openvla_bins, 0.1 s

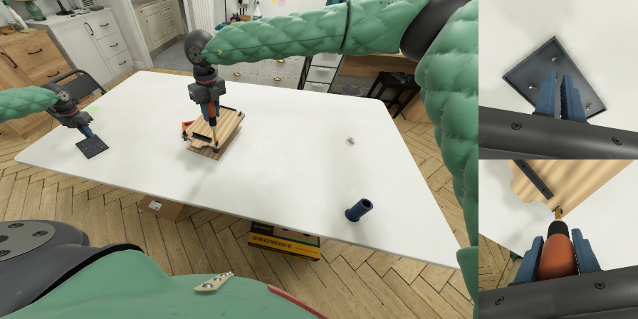R -100 -160 623, 2 66 75, 79 -47 40, 35. L -725 -118 837, 0 65 76, 100 -1 1, 9. Camera 604, 0 -65 -76

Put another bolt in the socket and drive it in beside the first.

128 126 126 128 128 128 0 128 128 128 128 128 128 22
